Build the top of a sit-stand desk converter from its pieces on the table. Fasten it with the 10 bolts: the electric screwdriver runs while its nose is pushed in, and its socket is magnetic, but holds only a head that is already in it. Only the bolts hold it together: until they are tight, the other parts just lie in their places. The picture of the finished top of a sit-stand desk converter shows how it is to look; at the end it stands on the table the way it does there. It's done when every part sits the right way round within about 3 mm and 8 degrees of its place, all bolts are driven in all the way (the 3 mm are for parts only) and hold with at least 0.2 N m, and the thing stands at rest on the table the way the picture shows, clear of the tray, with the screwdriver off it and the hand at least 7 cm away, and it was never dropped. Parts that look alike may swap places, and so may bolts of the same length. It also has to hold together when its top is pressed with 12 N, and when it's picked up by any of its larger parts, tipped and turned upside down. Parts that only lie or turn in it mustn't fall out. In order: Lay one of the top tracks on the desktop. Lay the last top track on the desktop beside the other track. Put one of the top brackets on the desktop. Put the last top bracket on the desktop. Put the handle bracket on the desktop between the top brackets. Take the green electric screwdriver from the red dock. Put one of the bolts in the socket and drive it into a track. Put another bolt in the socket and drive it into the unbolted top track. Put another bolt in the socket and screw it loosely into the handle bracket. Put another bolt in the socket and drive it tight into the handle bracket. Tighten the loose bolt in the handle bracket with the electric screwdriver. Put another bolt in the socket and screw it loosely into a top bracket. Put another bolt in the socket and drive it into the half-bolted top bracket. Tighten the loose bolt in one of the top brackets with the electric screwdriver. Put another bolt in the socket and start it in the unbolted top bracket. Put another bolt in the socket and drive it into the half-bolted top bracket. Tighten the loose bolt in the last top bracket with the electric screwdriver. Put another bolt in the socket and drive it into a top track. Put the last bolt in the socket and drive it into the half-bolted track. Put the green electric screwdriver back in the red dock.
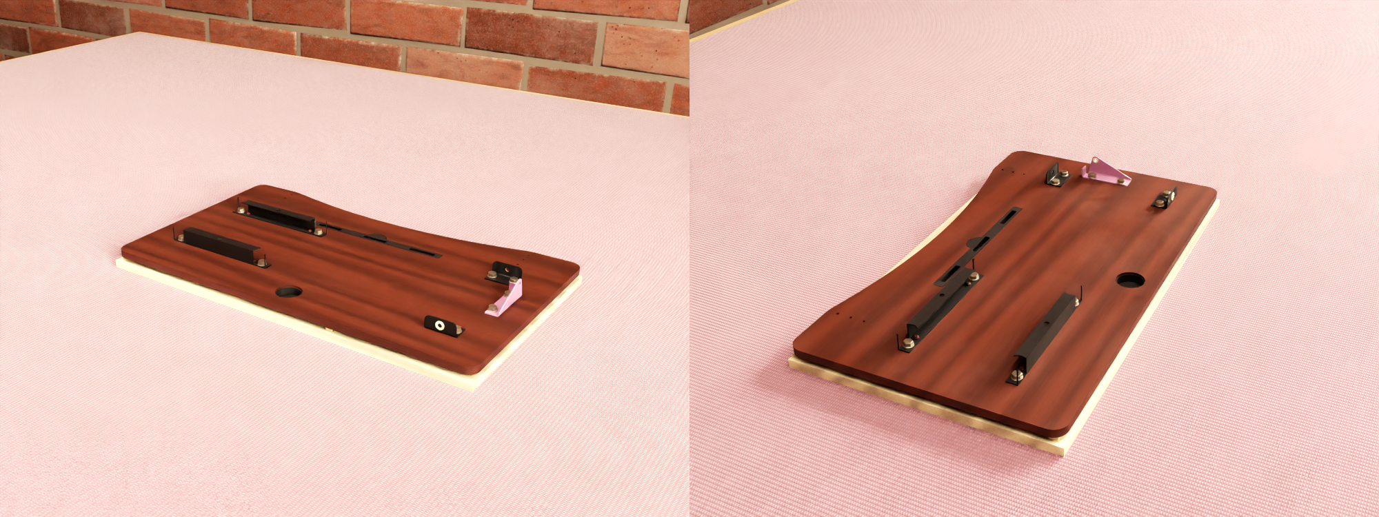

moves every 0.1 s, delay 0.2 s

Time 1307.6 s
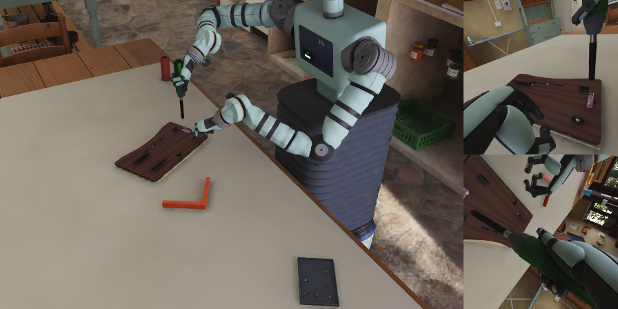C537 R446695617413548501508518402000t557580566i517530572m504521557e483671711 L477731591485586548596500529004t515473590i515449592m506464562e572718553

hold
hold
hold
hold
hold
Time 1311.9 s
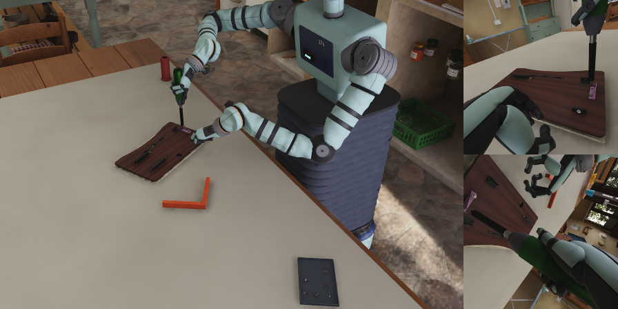C537 R445703617413548501508518402000t557580566i517530572m504521557e484676711 L476738590485586548596500529004t515473590i515449592m506464562e574719554

hold
hold
hold
hold
hold
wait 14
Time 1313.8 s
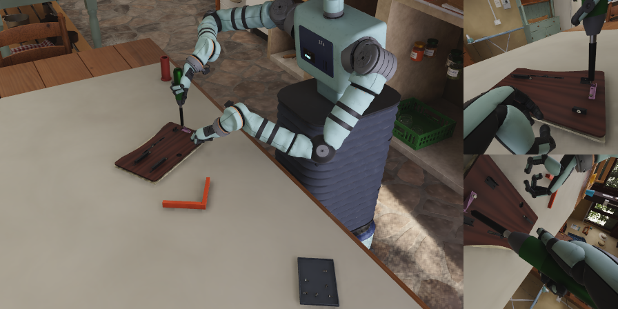C537 R445703617413548501508518402000t557580566i517530572m504521557e484676711 L476738590485586548596500529004t515473590i515449592m506464562e574719554

hold
hold
hold
hold
hold
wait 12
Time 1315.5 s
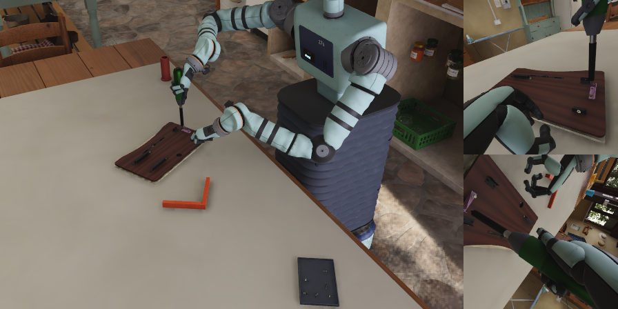C537 R445703617413548501508518402000t557580566i517530572m504521557e484676711 L476738590485586548596500529004t515473590i515449592m506464562e574719554

hold
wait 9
R502498500
R503500500
R503501500
R502501500
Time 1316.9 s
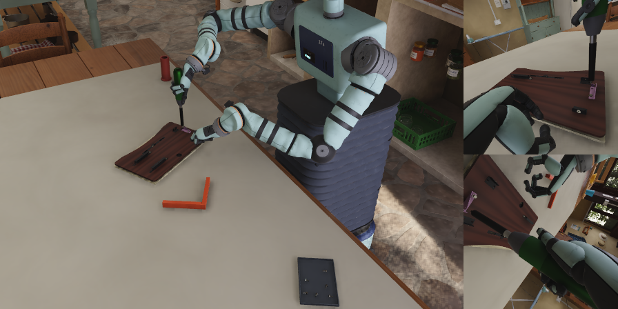C537 R445703617412548501508518402000t557580566i517530572m504521557e484676711 L476738590485586548596500529004t515473590i515449592m506464562e574719554

hold
R502499500
R502498500
hold
hold
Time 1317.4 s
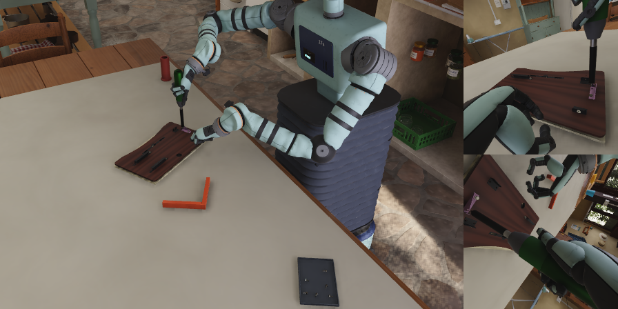C537 R446704617412548502508518402000t557580566i517530572m504521557e484677711 L476738590485586548596500529004t515473590i515449592m506464562e574719554

hold
hold
hold
hold
hold
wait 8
